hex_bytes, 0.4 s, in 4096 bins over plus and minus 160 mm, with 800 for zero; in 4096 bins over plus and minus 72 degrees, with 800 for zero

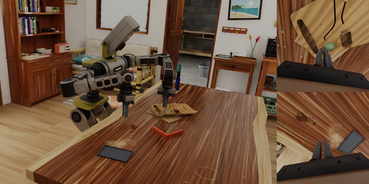R -37 539 1237, 0 100 -1, 44 -1 -90, 10. L 213 596 1553, -2 100 -7, 93 0 -37, 6. Base. Camera 669, 2 31 95, 100 -6 0

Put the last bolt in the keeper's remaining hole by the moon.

800800800800800800E928368028A9800800800FF2800800800
